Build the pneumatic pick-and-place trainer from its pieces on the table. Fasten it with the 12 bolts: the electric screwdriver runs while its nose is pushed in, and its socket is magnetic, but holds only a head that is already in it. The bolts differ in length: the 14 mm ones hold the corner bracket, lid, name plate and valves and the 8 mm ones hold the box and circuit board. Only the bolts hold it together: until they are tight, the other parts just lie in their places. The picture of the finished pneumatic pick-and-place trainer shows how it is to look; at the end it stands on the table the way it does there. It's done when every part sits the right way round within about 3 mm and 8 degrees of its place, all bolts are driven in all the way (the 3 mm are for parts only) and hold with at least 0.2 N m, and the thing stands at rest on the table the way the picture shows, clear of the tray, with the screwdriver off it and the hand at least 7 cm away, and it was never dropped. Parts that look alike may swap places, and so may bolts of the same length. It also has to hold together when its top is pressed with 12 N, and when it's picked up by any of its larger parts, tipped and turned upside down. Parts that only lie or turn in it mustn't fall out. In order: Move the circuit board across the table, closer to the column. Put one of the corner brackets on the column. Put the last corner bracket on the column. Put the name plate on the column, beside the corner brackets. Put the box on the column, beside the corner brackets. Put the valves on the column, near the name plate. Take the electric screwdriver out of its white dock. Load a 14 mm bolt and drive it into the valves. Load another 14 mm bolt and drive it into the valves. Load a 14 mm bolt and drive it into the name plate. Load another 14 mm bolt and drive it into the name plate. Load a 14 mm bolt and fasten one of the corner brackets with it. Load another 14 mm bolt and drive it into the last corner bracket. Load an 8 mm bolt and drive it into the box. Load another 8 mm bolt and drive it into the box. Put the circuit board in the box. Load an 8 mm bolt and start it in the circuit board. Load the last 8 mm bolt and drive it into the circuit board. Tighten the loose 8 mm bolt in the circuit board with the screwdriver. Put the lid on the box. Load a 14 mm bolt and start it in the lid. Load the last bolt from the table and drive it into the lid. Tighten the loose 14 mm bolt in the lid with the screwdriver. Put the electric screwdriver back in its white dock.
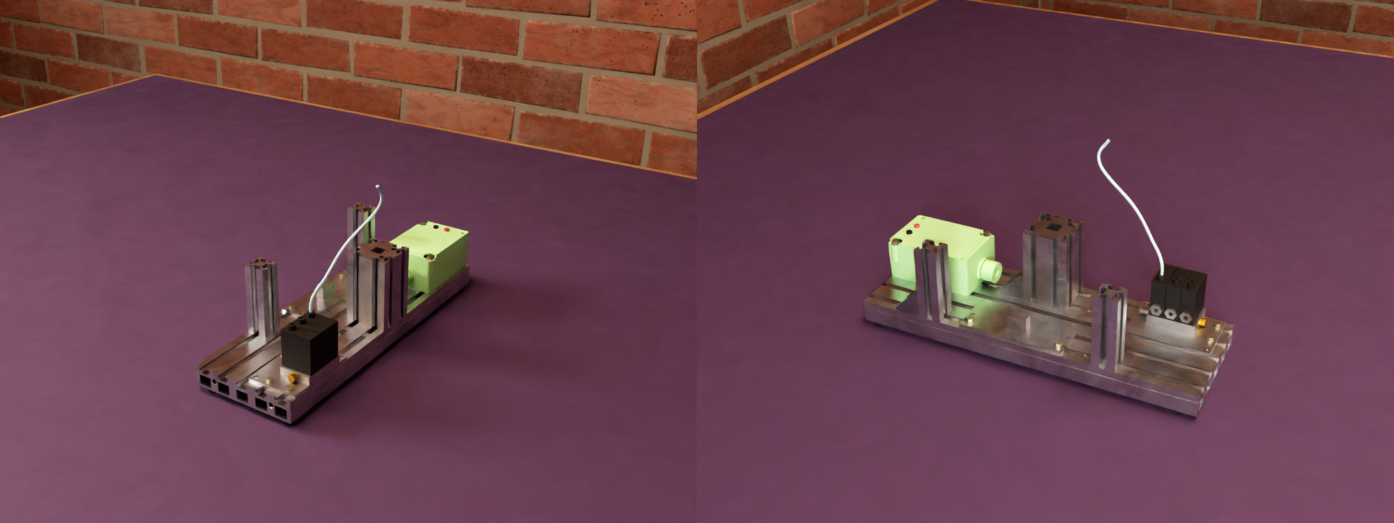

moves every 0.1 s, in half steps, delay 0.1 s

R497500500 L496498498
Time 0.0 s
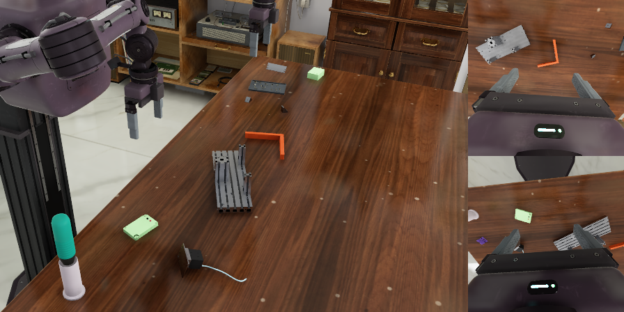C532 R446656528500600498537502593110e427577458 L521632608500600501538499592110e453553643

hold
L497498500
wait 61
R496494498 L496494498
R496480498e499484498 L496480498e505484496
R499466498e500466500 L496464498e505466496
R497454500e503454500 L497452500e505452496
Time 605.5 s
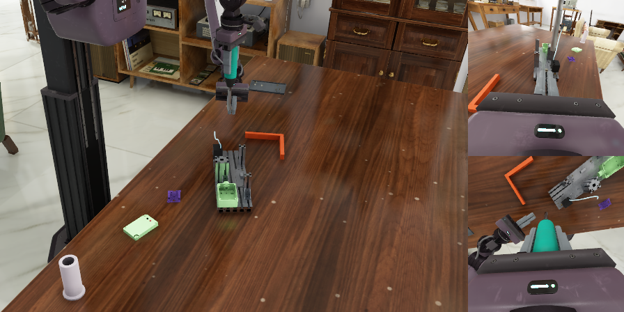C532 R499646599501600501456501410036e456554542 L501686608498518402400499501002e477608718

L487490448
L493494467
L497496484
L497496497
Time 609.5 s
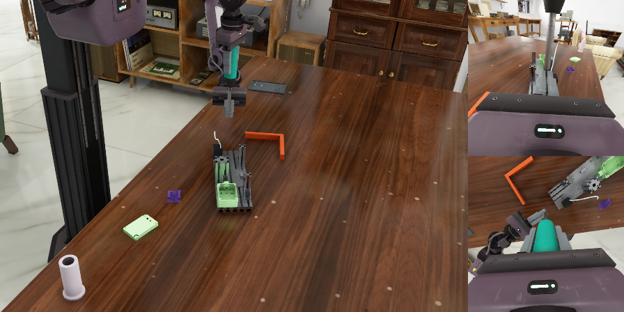C532 R499646599501600501456501410036e456554542 L499683598498511401400501502002e479613713

hold
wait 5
R496496498500502500500
hold
hold
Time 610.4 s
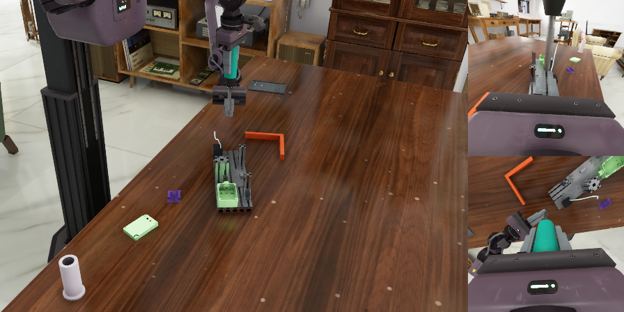C532 R499646599501600501456501410036e456554542 L499682598498511401400501502002e479613713

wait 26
R497498497500498500500 L499496498
hold
hold
L497496500
L496496501
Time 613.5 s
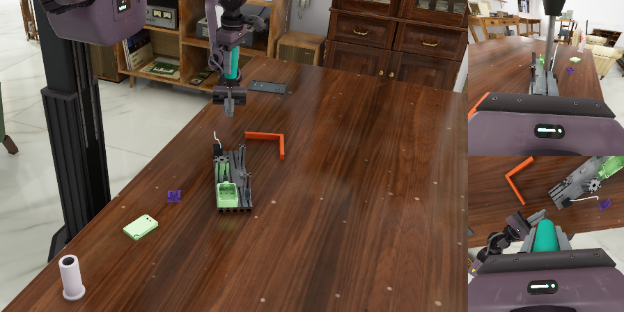C532 R499646599501600501456501410036e456554542 L499682598498512401400501502002e479613713

hold
L494496500
L495496497
L496498495
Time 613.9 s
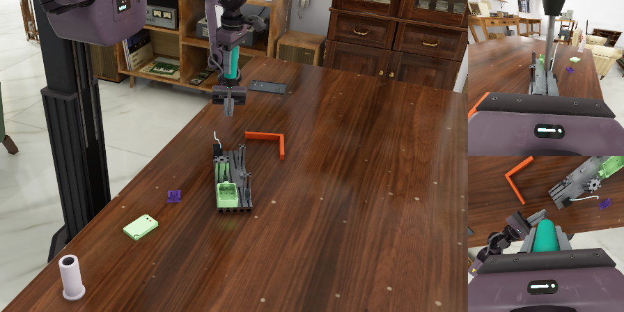C532 R499645599500600501456501410036e456554542 L499682598498512401400501502002e479612714

L499498496
L502496499
hold
L500496503
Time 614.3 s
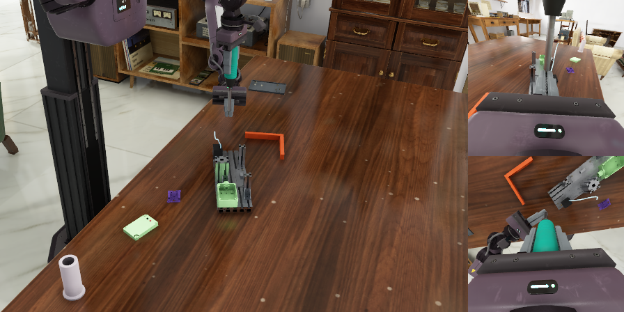C532 R500646599501600500456501410036e456554542 L499682598498512401400501502002e479613713

L498496504497500500500
L494496502
L493498501
L493498498
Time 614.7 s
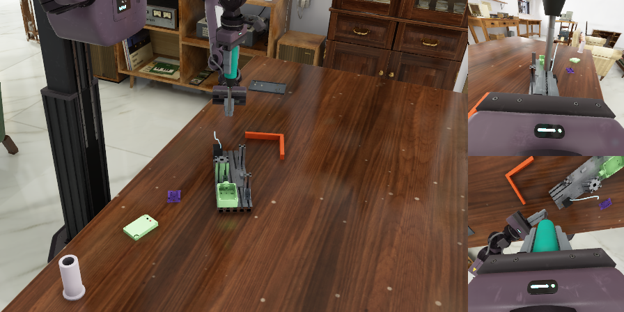C532 R499645599501600501456502410036e456554541 L499682598498511401400501502002e479613713

L495498497
R499498498 L496496495
L500496494
L503496497
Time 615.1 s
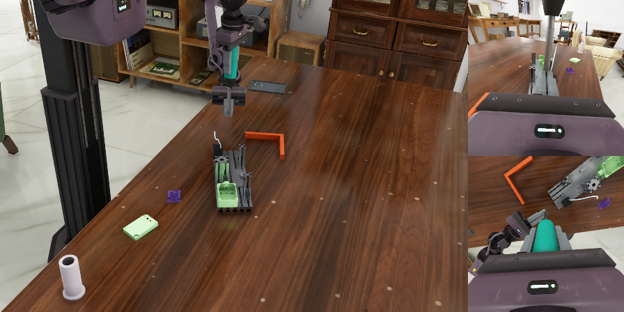C532 R499646599500600501456501410036e456554542 L499682598498511401400501502002e479613713

R497498500502496499500 L503496500
R496498498502480499500 L498496501
R494500500500464500500 L496498501
R494500500498458501500 L494498500
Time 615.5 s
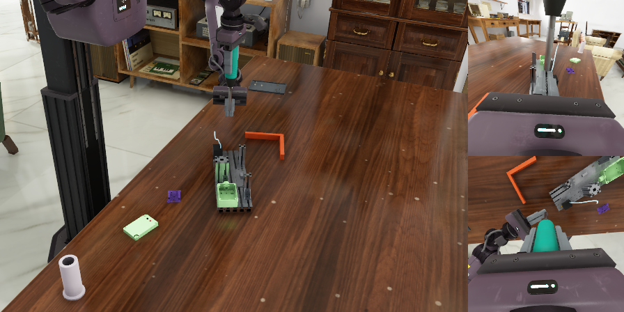C532 R500645599501600501466501406036e456553542 L500682598498511401400501502002e479613713

R496498498500458500500
R497498497500458500500 L497496500
R497498500500458500500
R497498500500460500500e498486513
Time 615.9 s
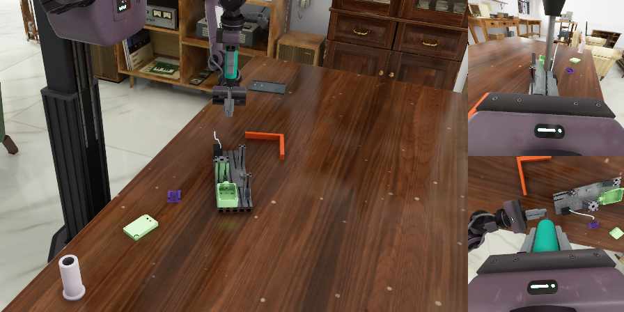C532 R500646599500600501498501400036e456551543 L499682598498511401400501502001e479613713

R497498500500460500500
R497498500500458500500
R496498498500458500500
R496498498500458500500
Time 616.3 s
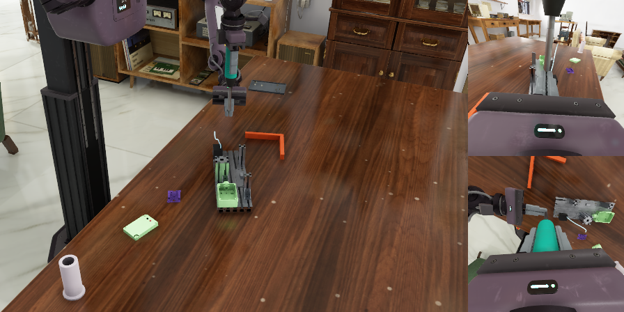C532 R500646599499600501530501405036e455548545 L499682598498511401400501502001e479613713

R494498500500458500500
R496498501500458500500
R497498500500466500500
R497498500502492499500 L497496500
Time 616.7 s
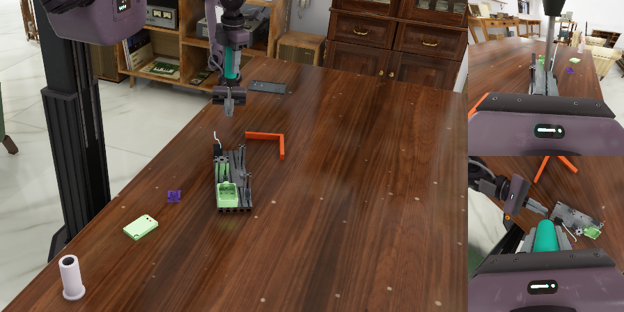C532 R500646599499600500558501419036e454546546 L499682598498511401400501502001e479613713

R496498498502512499500 L497496500
R496498498500512500500
hold
hold
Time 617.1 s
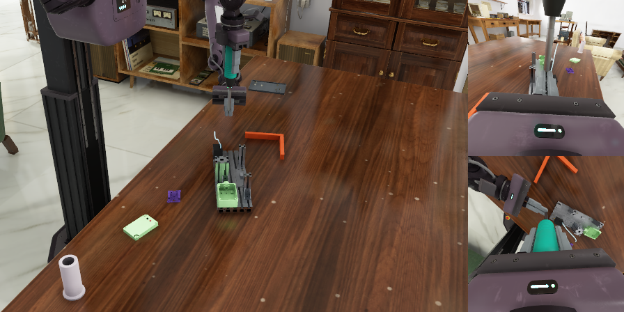C532 R500645599499600501556501417036e454546546 L499682598498511401400501502001e479613713

hold
hold
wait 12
R496500498500514500500
R497500497500530500500
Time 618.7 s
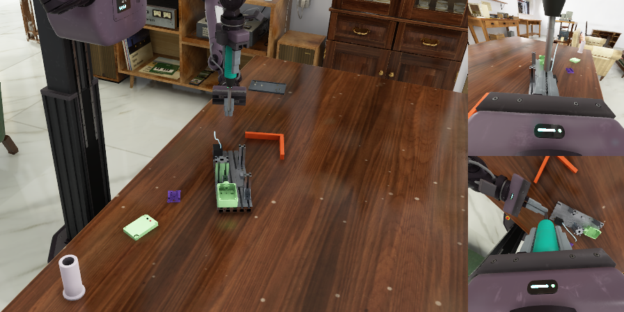C532 R500645599499600501554501416036e454546546 L499682598498511401400501502001e479613713

R497500497500540500500 L499498498
R497500497500542500500
R496500498500542500500
R494498500500542500500e504508502
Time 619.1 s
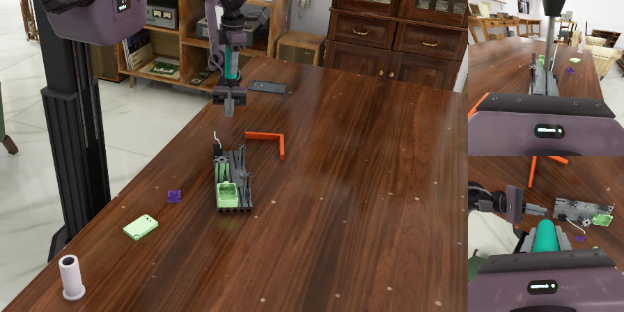C532 R500646599500600501527501404036e455548544 L499682598498511401400501502001e479613713

R496498501500542500500
R497498500500542500500
R496498498500540500500
R497498497500540500500
